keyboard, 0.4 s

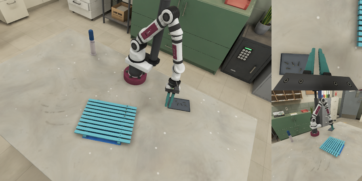R 274 841 626, -7 93 -36, -98 0 18, 11. Camera 902, 7 75 65, 100 -9 0

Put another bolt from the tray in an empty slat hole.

> d39 f1 w21 k9 q14 j1
